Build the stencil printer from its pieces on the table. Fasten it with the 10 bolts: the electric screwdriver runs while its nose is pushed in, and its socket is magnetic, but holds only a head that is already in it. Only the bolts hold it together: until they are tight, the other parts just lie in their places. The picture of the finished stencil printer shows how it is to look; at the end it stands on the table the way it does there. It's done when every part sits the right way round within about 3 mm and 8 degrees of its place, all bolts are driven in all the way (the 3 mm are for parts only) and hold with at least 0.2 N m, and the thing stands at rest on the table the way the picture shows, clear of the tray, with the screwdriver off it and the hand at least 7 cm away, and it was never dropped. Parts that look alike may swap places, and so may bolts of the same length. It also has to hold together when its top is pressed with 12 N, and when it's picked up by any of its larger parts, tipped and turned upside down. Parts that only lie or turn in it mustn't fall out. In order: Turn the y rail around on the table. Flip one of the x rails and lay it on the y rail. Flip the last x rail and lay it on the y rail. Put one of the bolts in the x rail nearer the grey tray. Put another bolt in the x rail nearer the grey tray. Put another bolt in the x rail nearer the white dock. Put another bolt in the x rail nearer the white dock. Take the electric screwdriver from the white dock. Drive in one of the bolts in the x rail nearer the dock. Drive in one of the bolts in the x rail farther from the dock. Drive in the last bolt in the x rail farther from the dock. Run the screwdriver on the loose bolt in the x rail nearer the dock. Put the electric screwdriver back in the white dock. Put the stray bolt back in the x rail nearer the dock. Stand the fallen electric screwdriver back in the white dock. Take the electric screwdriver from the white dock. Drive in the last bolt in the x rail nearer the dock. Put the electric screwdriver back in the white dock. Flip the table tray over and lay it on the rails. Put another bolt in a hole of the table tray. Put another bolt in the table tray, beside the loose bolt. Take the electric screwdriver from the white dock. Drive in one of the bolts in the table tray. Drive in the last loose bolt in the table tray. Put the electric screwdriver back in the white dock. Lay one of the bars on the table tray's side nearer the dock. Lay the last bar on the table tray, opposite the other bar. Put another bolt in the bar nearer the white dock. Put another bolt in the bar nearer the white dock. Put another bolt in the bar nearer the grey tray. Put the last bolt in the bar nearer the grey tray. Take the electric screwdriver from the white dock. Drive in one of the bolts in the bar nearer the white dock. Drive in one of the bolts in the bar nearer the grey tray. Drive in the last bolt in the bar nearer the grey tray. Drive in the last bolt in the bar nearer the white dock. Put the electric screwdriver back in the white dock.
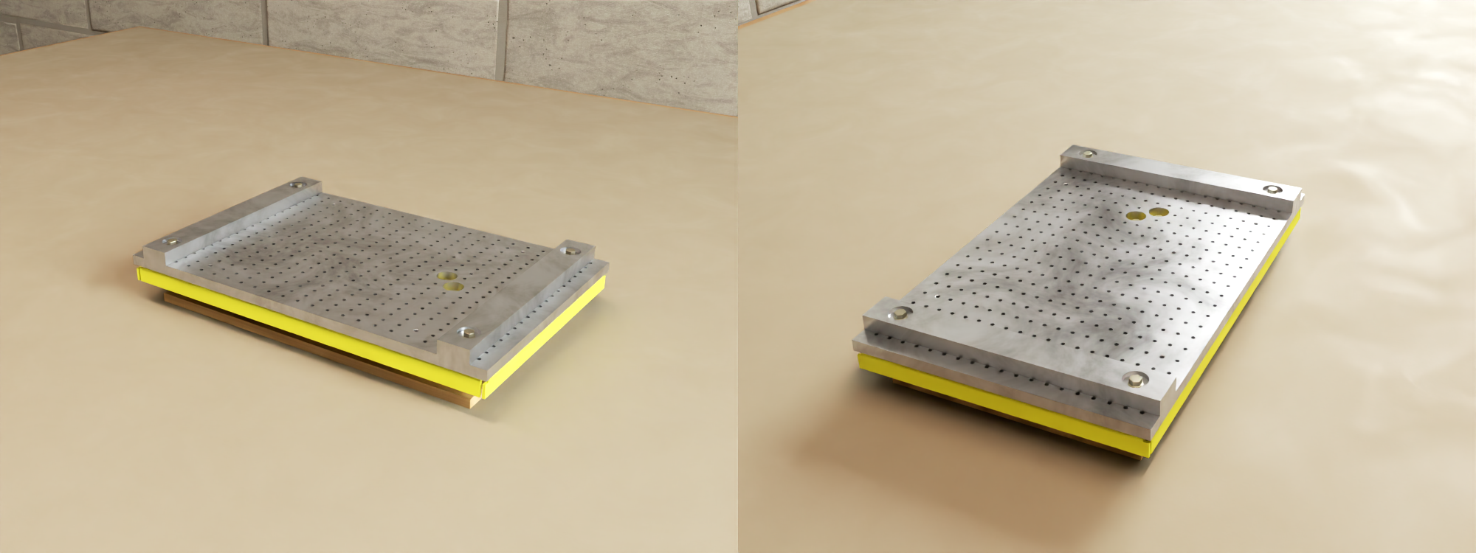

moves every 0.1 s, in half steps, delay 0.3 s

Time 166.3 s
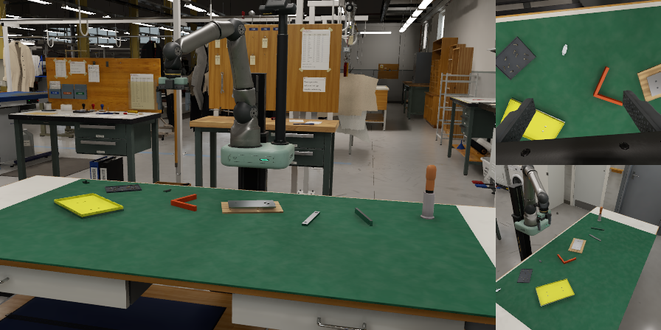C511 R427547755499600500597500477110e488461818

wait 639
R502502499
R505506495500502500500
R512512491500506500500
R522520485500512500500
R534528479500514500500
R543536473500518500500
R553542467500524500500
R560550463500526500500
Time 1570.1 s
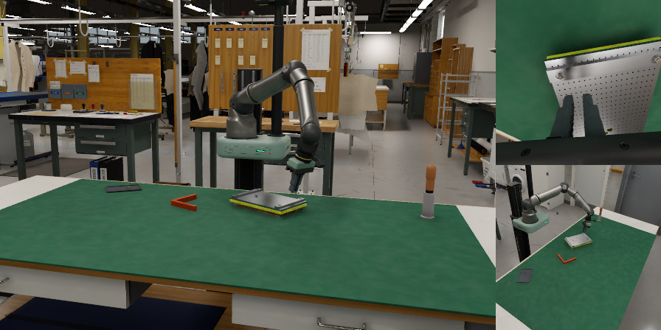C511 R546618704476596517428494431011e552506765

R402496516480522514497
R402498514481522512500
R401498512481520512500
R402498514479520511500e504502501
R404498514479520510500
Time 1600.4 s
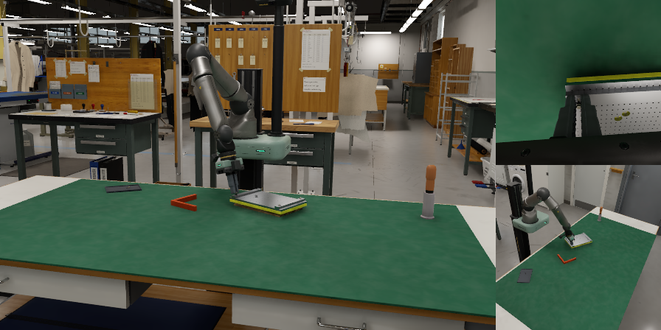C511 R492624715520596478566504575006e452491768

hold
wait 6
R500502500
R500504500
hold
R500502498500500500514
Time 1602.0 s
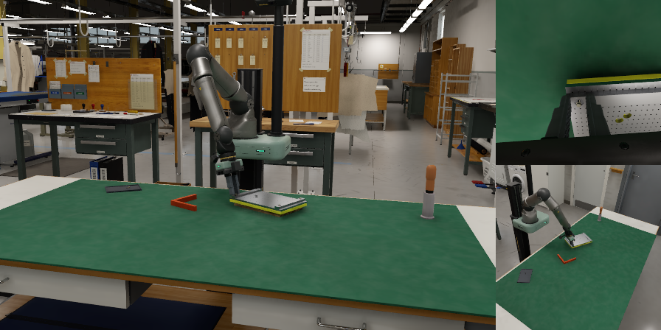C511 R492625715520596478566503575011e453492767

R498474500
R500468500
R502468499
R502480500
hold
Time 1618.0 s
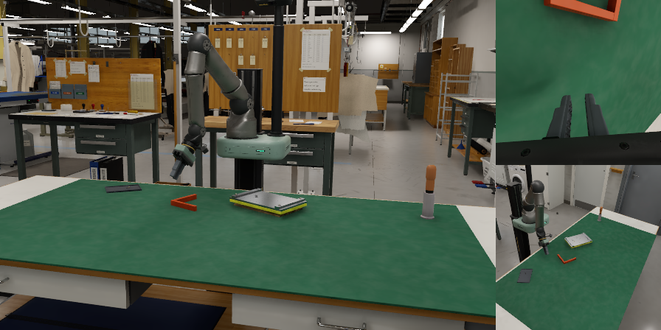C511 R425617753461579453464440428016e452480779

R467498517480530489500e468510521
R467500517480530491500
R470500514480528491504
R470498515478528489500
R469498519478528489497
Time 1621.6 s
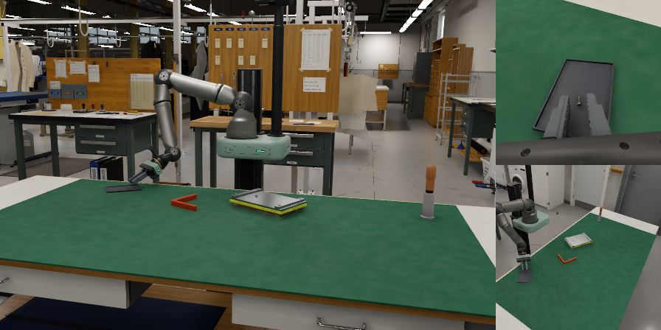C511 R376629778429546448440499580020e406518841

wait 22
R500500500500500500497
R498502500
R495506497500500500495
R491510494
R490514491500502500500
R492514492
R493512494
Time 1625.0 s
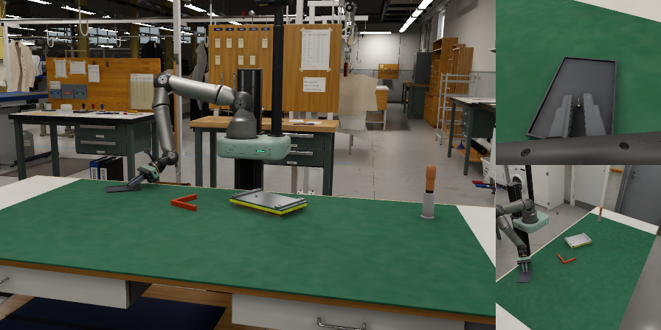C511 R373633776428546448441499581012e405522839

hold
R500502500500500500500
hold
hold
hold
hold
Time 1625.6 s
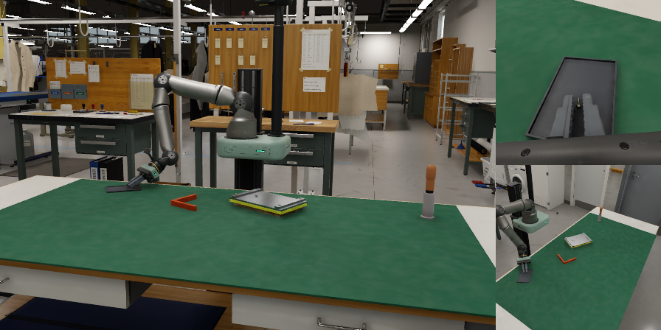C511 R373633776428546448441499581011e404522840

hold
hold
hold
hold
hold
R500504500
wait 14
R502506500500500498489
hold
hold
hold
hold
hold
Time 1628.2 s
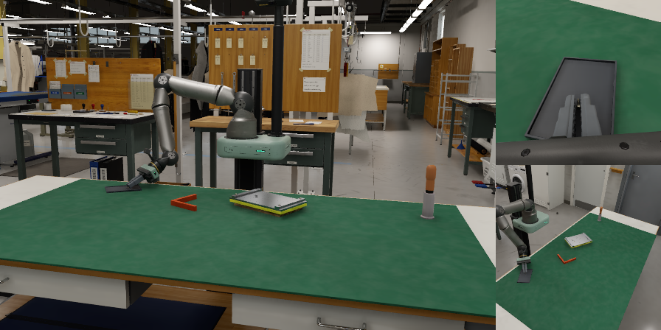C511 R373633776428546448441499581006e404522840

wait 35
R502504499
R502500500
R502494499
R502482499500500498500
R507472497501500496500
R515458495500502492500e514456518
R524448493499502487500e519452533
R536444488498504483500
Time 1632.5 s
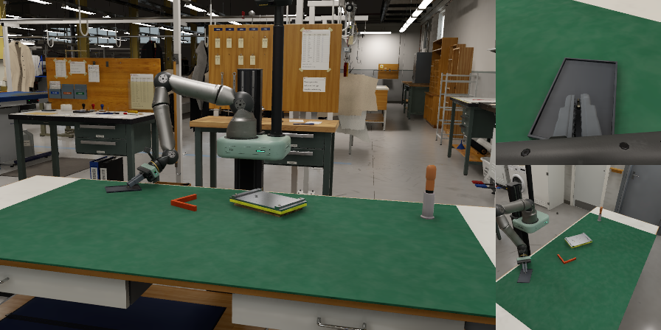C511 R373631776429547448441499581006e405520840

R544446478497504479500
R553456467498504475500e529438490
R561466461498506473500e524456493
R569478451500506473500
R573488443500506473500
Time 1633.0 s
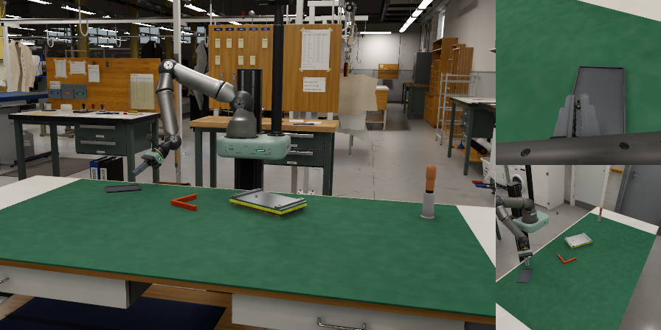C511 R382617772434556449444508582006e411504843

R573494441500508473500
R573498443500508473500e504492458
R575500444501508471500e500500465
R575500444501508471500
R573500441502508474500
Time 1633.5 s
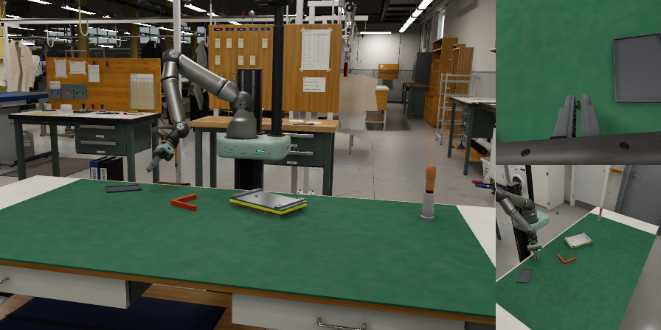C511 R401612759447571453454523586006e416494833

R573500441504510474500
R575502444504510474500
R577502450504510474500
R583500460504512474500
R585498471506512475500e514498458
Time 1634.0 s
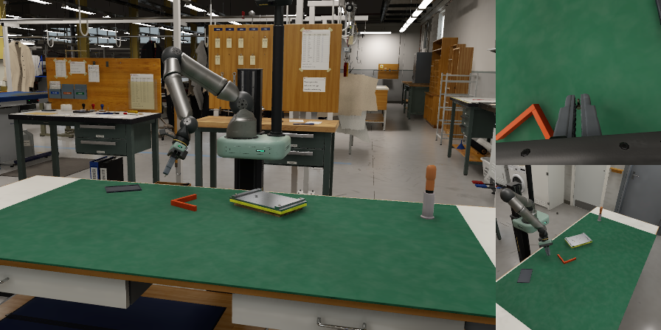C511 R422611743464583458468531589006e419492819

R587498481506510475500
R588498492506510475500
R592498501508512475500
R593500507508512475500e506506475
R592500509510512476500
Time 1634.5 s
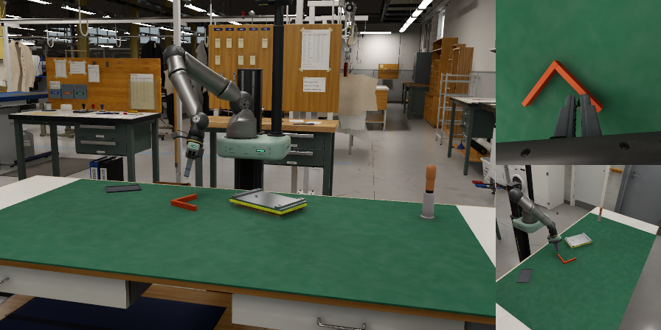C511 R445611733481592465486533594006e423491805

R592500509510512476500e503514472
R595502508509512478500
R592502509511512478500
R592500509512514476500
R592498509512514476500
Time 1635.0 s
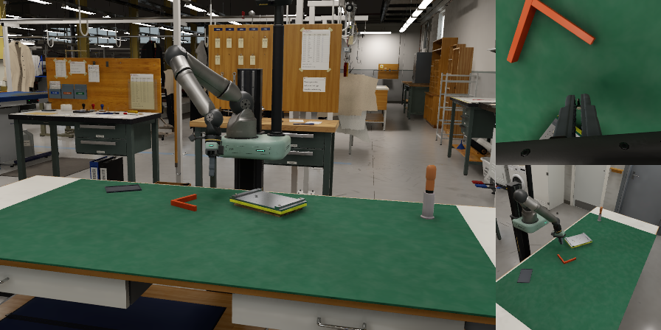C511 R471611734500597474505526596006e425492797

R592500509511512478500
R588506508513510480500e532506452
R572510509512508484500e578454447
R554510507509508488500e595436453
R542514504506506491500e584454458
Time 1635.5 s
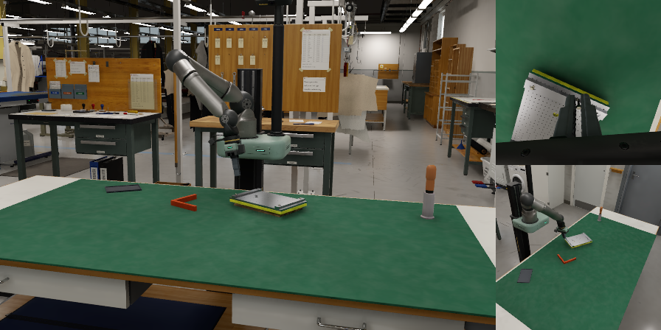C511 R497611737518597484522512597006e428497786

R532524503504504491500e571476459
R524528502503504495500e562486465
R512526501e552492471
R502520499500500500500e540494481
R500514500e528496486
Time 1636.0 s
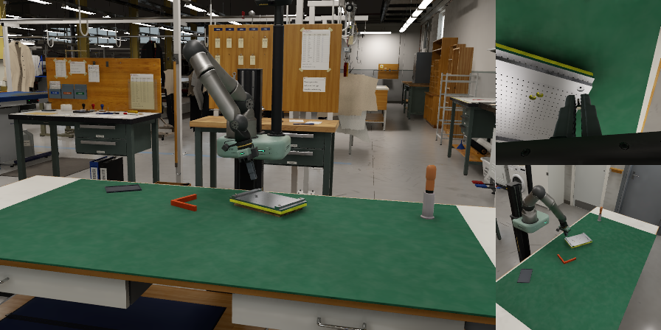C511 R512616739528595490529502596006e450487773

R500508500e516496492
hold
hold
hold
hold
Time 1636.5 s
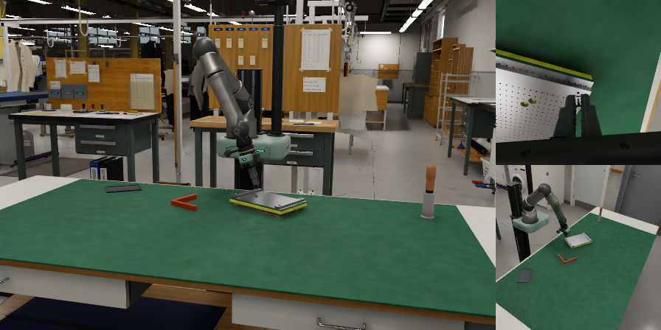C511 R514621739529595490530501595006e460485768

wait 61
R500504500502500500500e503502497
R502508500
R502512500504500501500e505510489
R502512500
R500508500502500500500
R500506500e510500494
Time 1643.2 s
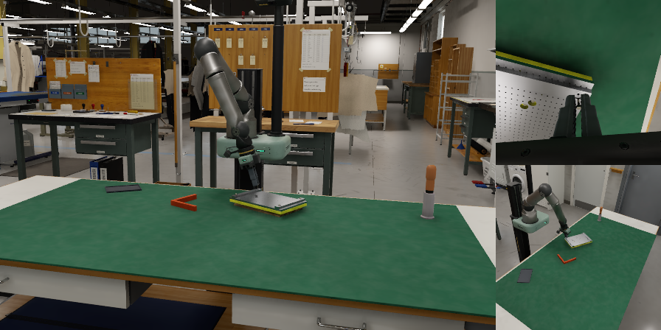C511 R514622739529595491530500596006e461486767

R498504500
R498504500e515496495
R498506500
hold
hold
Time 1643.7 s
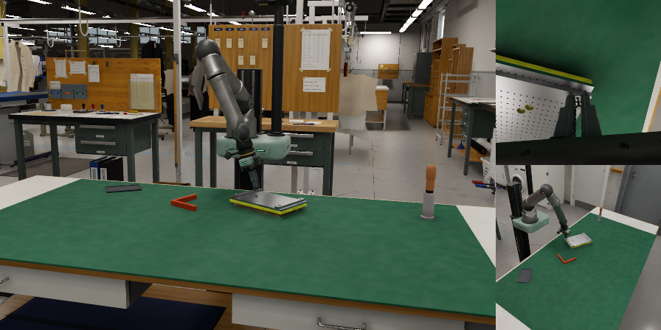C511 R514624739529596493529498596006e462487765

hold
hold
hold
hold
hold
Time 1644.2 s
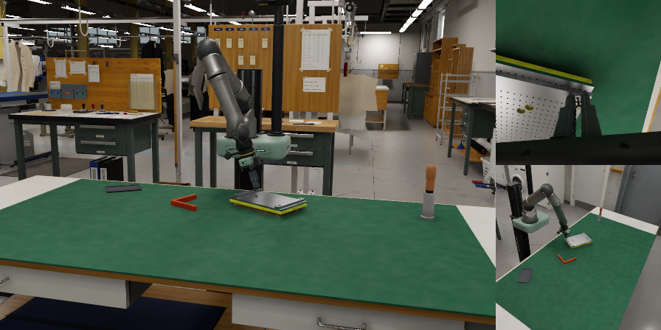C511 R514624739529595493530498596006e463486765

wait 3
R498502500e513496499
hold
R500500500
R500498500
Re506496499
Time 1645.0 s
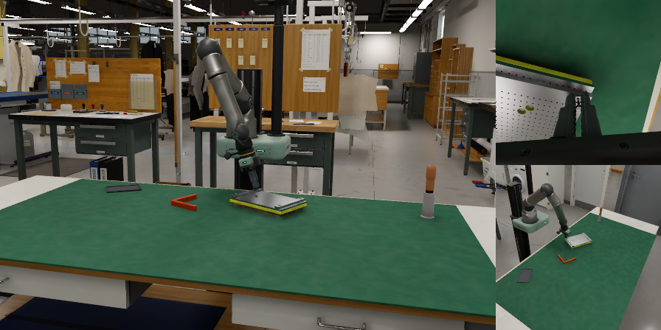C511 R514624739529596493530498595006e463486765

R498502500
R498504500
R498504500
Re511498498
hold
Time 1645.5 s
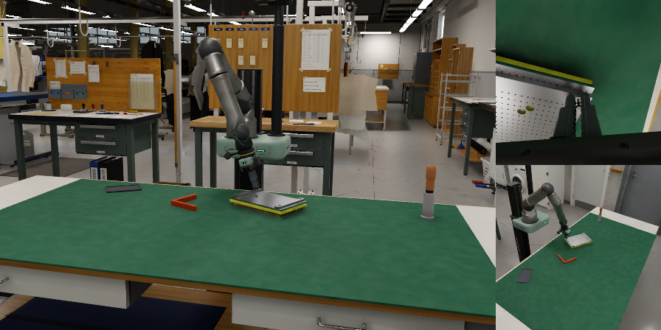C511 R513624739528596493530498596006e465485765

hold
hold
hold
hold
hold
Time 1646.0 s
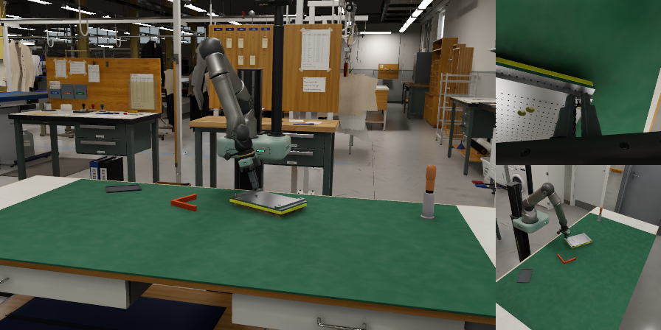C511 R513624739528596493530498595006e466485765

hold
hold
hold
hold
hold
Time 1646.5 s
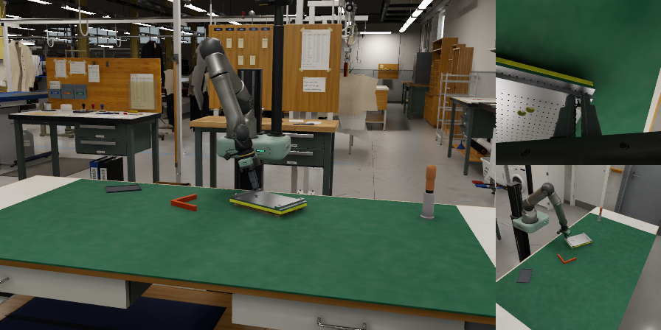C511 R513624739528596493530498595006e466485765

R500502500
R500502500500500500515
R500500500500500500505
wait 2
R500496500
R498482500
R498470500
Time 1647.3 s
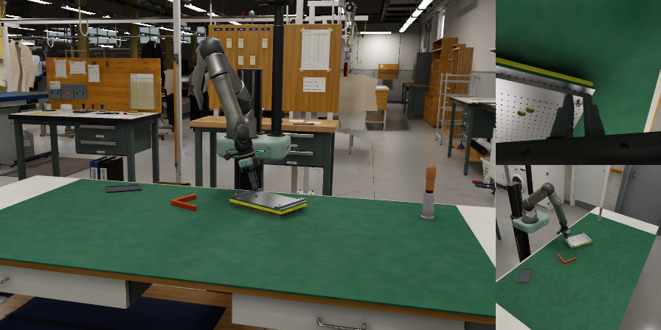C511 R513624739528596493530498595011e466485765

R500466500
R502472499
R500486498
hold
hold
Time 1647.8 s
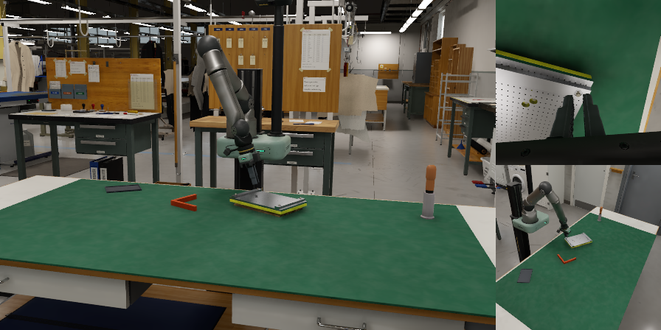C511 R513619739528596493530498595011e463482769

hold
hold
R500500500
hold
hold
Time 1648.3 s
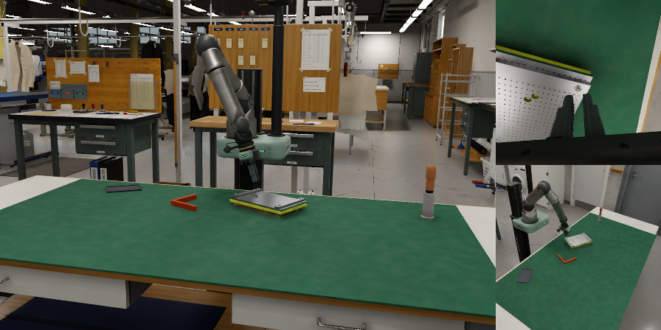C511 R513617738528596493530498596011e461482770

hold
hold
hold
hold
hold
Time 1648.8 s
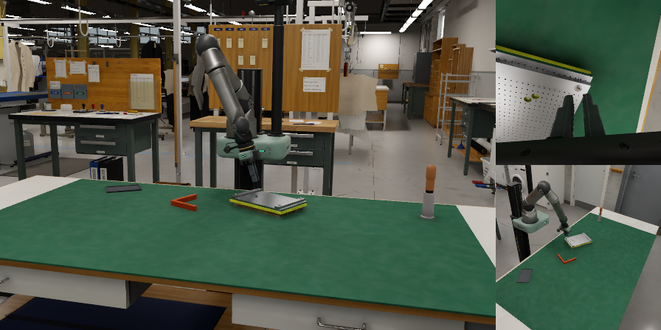C511 R513617738528596493530498595011e461482770

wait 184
R500500500500496502500
R500500500498492501500
R500500498496488501500
R499502498494484501500
R499502498491478502500
R499502498491474504500e511496498
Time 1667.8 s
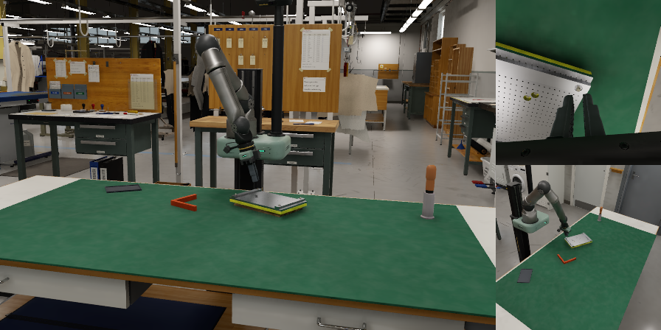C511 R513617738528596493526500597011e462482770

R499502498491470504500
R499502498489466504500e509498498
R497502497486462505500
R499502496484458507500
R497504495485454505500e509498496
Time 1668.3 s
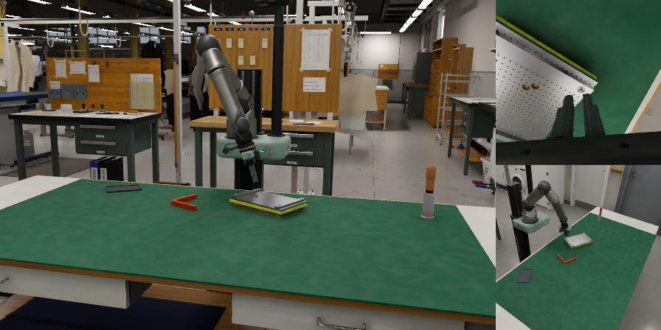C511 R513617738527596492501508600011e462482770

R497504495484450507500
R499502496484448508500
R499502496482444508500e511498498
R497502495480440508500e515496497
R499502494480438508500e515496497
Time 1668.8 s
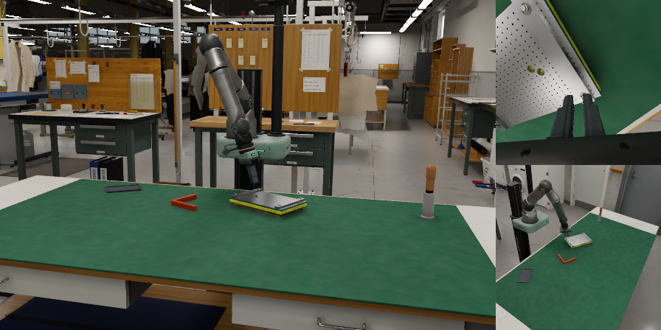C511 R512618737526596489457522588011e465481769

R497502493479436510500
R499502494479430511500e515496497
R499502496479428511500e515496497
R499502496479428511500
R501500496479424511500e517496498
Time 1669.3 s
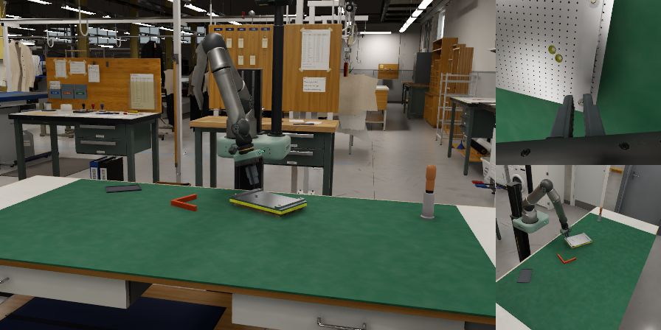C511 R512619735526596486414529542011e469480768

R501500496477422511500
R501500496476418513500
R500502498476418513500
R500500498476418513500
R502500499476416515500
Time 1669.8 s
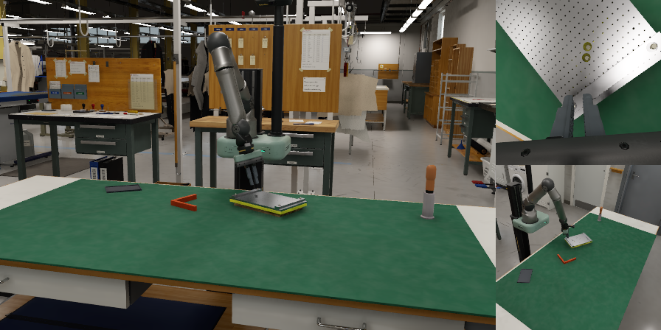C511 R512619735526595485405522476011e473479768

R500500498476416513500
R502500499476418513500e515496499
R500500500476418513500
R502498500476412515500
R502498500476414515500e517496498
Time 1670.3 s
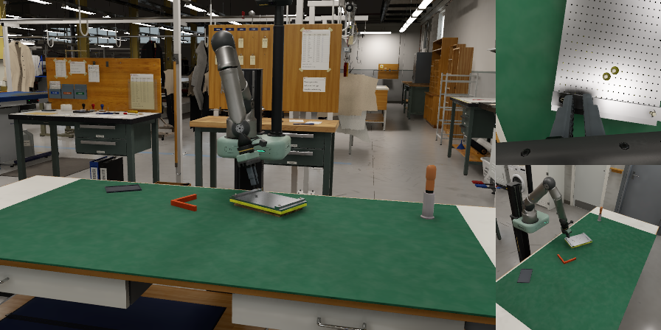C511 R512619734526595484460495408011e478478767

R503500503478416513500
R503500503478418513500e516496500
R501498502479418511500
R501498502479420511500e518496502
R501498504479422511500
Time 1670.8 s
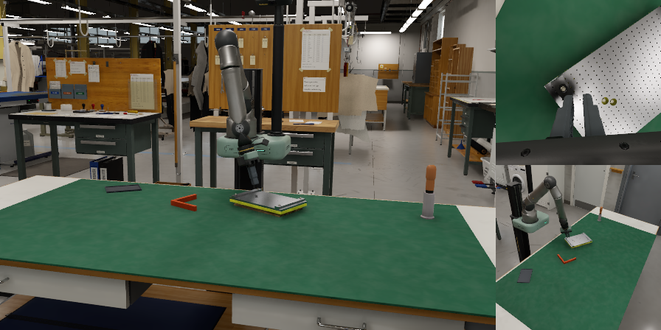C511 R512619734527595484541474412011e481477767

R503498505481424512500e514496501
R501498504481426512500e523496499
R503498505481428510500e518496500
R501498506482432508500e514498501
R501498506484434508500
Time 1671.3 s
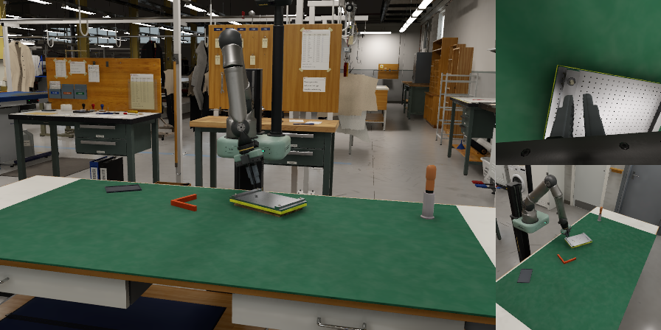C511 R513619735528595486591469472011e486476767

R501498506484436508500e512498501
R501498504484440508500
R501498504486442507500e512498503
R499498506488446505500e516498502
R501498506488450505500e512498501
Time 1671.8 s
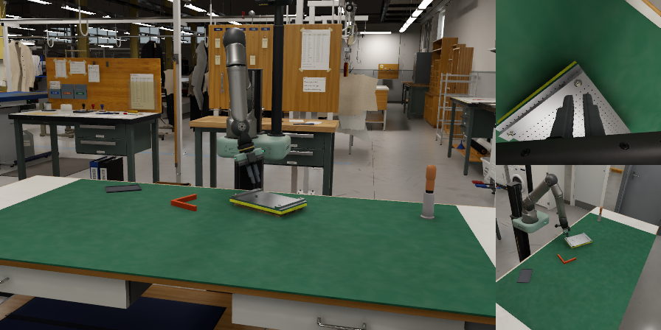C511 R513618736528595488590478537011e489475768

R499498504488454505500e508498502
R501500504491458504500e508498502
R501500504491462504500e508498502
R499498504491468504500
R499498504493472503500e506498501
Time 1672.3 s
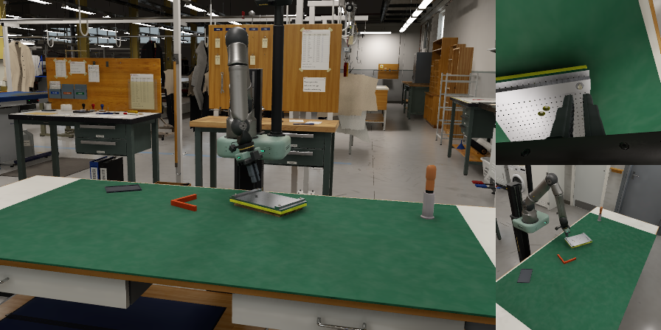C511 R513617737528595491562489578011e492474768

R499500504496476501500
R500500502496480501500e506500499
R500498502496484501500
R500498502498488501500
R500500500498494501500
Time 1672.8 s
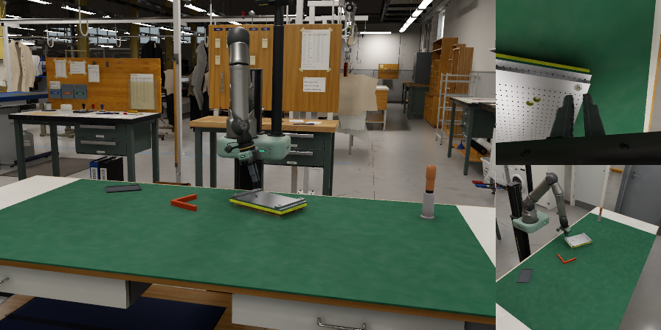C511 R513617738528596492537496593011e493474769

hold
R500500500500500500500
hold
hold
hold
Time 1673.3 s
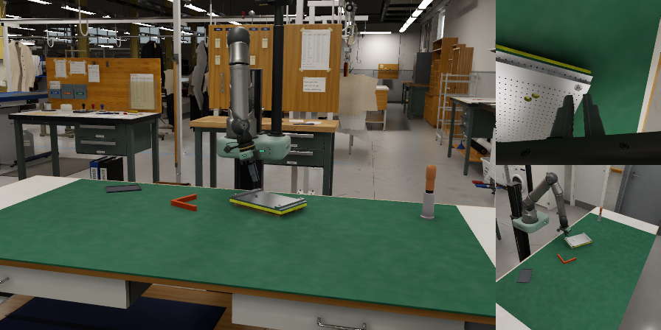C511 R513617738528596492530499595011e494474769

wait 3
B500501500
B500507500
B500517500
B500530500
B500541500
B500550500
B500557500
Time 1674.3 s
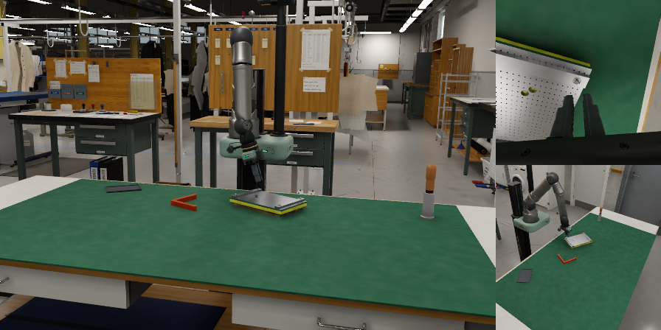C511 R518617737528596492530499595011e497474768

B500561500
B501562500
B501561500
B500558500
R500500502 B500552500
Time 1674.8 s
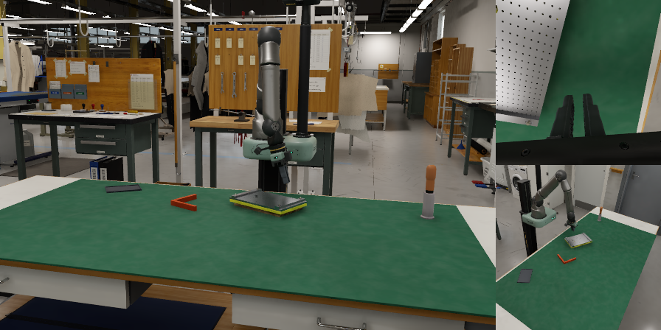C511 R548617730528596492530499595011e525474761

B500543500
B500533500
B500521500
B500509500
hold
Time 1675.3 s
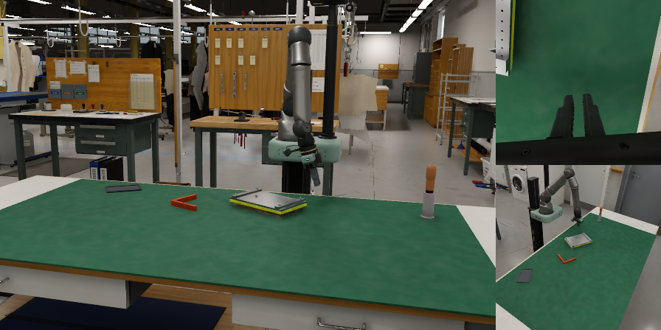C511 R576617723528596492530499595011e554474754

hold
hold
hold
hold
hold
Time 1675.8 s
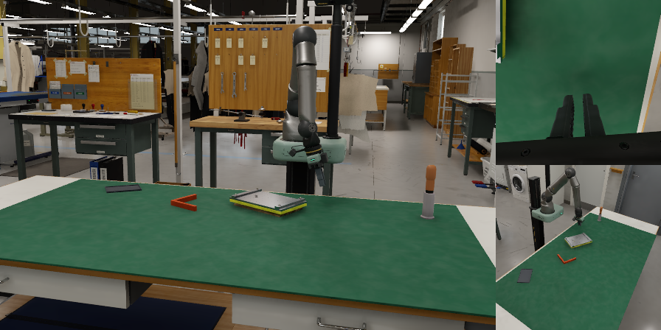C511 R579617722528596492530499595011e560474753

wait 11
R502500499500500500504
R509498496500498500500
R516496492500496502500
R528492486499494504500
R540488481499492506505
R549478477498488508500
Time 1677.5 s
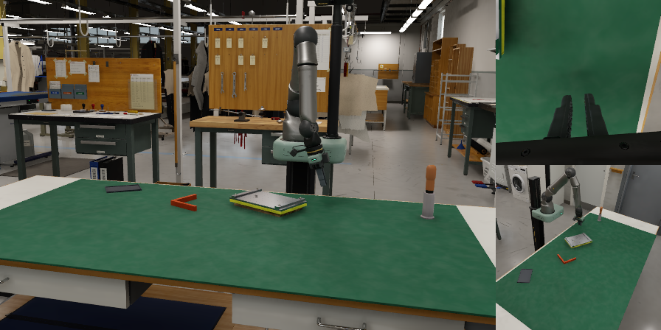C511 R581617722528596493529499596015e561474753

R558468471498486508506
R565460468498484510500
R568454463498482510506
R570448463498480510500e579494541
R569448467500480510506
